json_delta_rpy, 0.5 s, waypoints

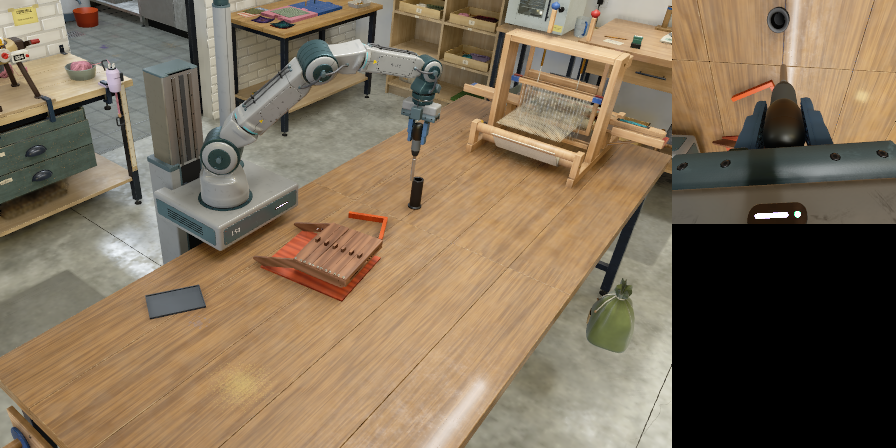R 436 474 1051, 0 -5 -100, 99 14 0, 34. Base. Camera 1274 -1060 1863, -50 67 -55, 78 62 4

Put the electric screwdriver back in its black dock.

{"arm": {"position": {"x": -15.0, "y": 68.5, "z": -4.2}, "rotation": {"roll": 0.2, "pitch": -0.3, "yaw": 0.0}, "grip": 0.22}, "base": {"forward": -0.1, "left": 0.0, "turn_left": 0.0}}
